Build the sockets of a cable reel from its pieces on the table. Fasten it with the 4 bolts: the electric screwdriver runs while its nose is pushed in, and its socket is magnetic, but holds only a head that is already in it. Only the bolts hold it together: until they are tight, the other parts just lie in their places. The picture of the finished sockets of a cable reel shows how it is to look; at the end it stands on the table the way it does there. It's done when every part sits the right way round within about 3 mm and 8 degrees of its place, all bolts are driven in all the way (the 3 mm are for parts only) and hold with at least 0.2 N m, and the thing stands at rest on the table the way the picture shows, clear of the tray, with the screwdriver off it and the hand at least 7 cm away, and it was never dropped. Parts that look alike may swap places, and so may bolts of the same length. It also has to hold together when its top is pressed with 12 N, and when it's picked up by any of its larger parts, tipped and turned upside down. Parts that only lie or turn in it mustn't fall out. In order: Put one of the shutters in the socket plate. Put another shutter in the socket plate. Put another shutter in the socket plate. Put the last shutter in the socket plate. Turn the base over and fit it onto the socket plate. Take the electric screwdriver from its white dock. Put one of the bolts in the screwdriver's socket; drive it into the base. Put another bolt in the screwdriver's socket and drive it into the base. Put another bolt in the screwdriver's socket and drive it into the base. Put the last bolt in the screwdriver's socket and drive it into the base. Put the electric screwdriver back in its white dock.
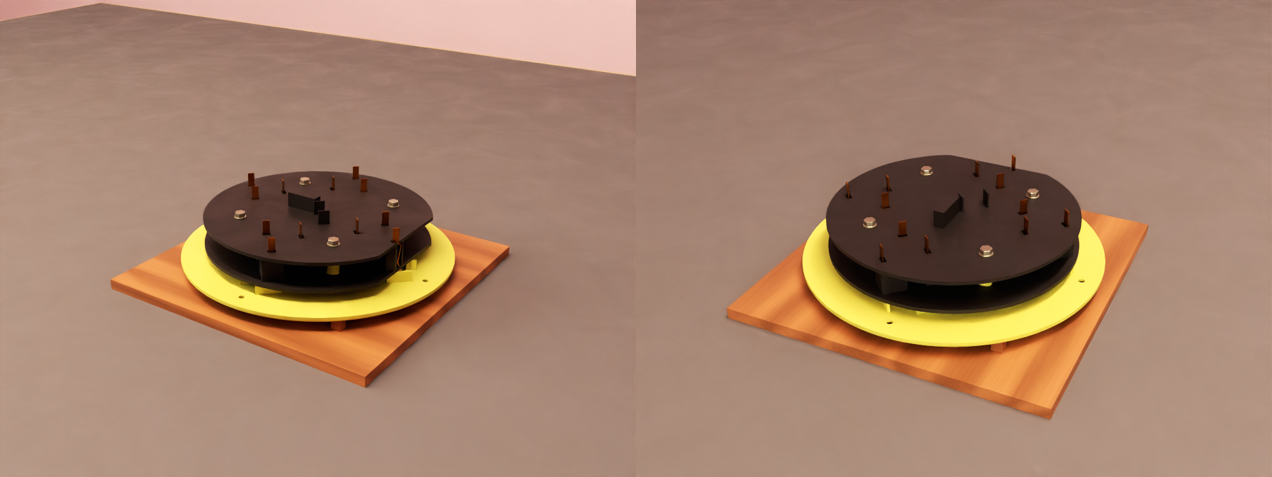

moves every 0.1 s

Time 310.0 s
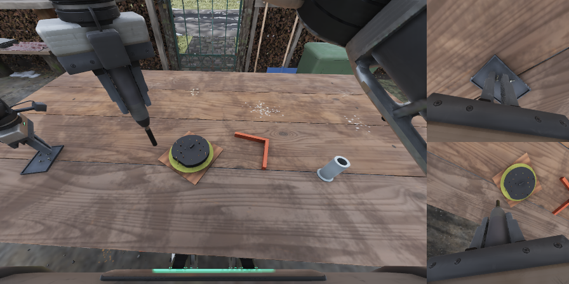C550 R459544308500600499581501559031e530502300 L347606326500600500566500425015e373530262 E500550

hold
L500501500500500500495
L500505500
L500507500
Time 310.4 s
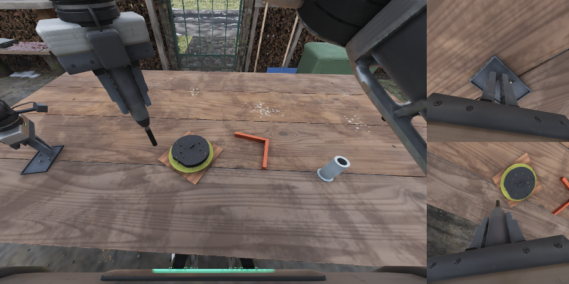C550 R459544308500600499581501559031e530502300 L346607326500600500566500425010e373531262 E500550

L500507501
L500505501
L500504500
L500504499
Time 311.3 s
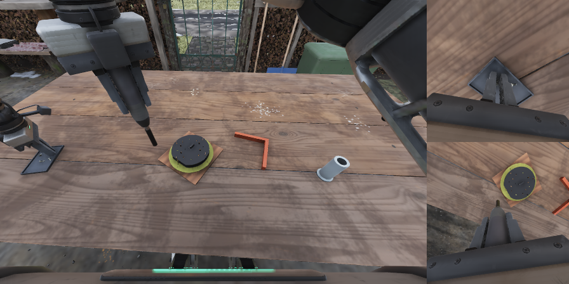C550 R459544308500600499581501559031e530502300 L346609327500600500566500425005e373532264 E500550

L500505500500500500497
hold
L500501500
L501491500500499499500
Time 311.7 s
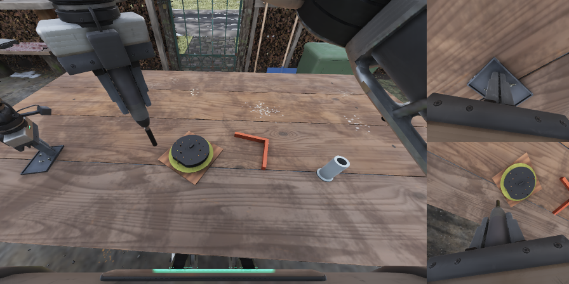C550 R459544308500600499581501559031e530502300 L347609326500600500566500425002e373532263 E500550

R500499500 L508480499499494497500
L522472496498485492505
L535472494496478487500
L543477493493474485500
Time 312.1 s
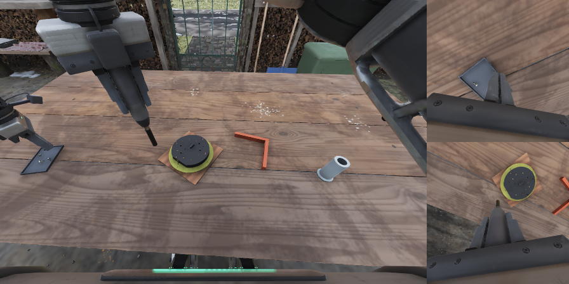C550 R459544308500600499581501559031e530502300 L356599325511599498579490440002e371529259 E500550

L547481492491473484500e497494492
L548483491490473484500
L548485490488473485500
L548486490486473485500
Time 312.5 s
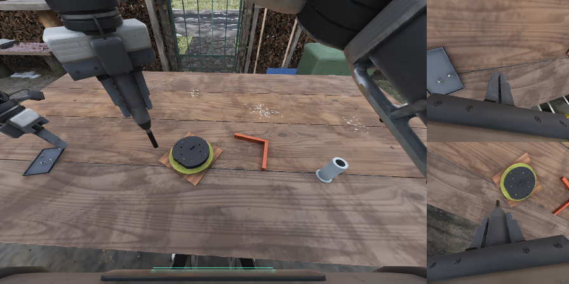C550 R459545308500600499581501559031e530502301 L377593322535593494591464480002e370529255 E500550

L548486491485474485500
L547487491483475485500
L546488491481476485500
L546490492480477486500
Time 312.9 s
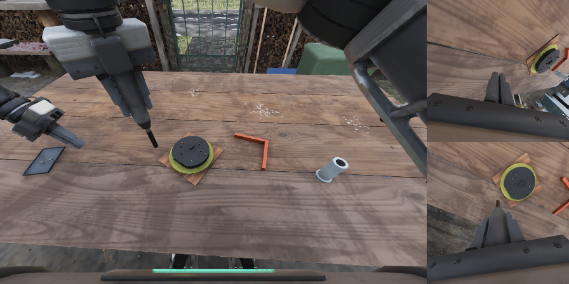C550 R459545308500600499581501559031e530502301 L398587318558581490580445526002e369530253 E500550

L546491493479478486500
L545491493477479486500
L545492493476481487500
L546493492475483487500e501500504
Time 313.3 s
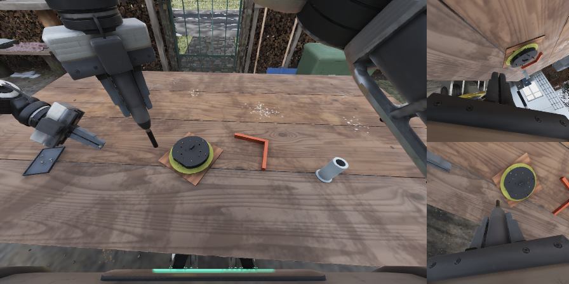C550 R459545308500600499581501559031e530502301 L418583315577562487554448566002e369531253 E500550

Re499503498 L546494491474484487500
L545496492473485488500e502502507
Re499502499 L544497493472487488500
L544498493473489489500e505500515
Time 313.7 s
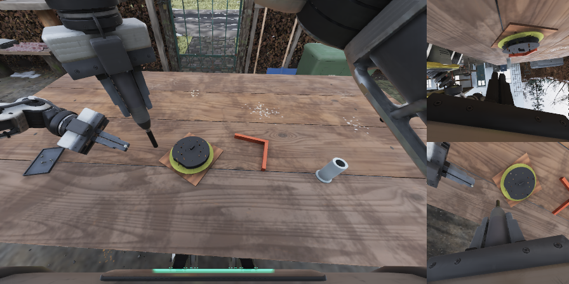C550 R459545308500600500581501559031e530502301 L438580312590540484528473592002e370532256 E500550

Re499502499 L541501493475491490500
L537500494482494492500e505501515
R500500499500499500500 L531502495488497495500
L523500497
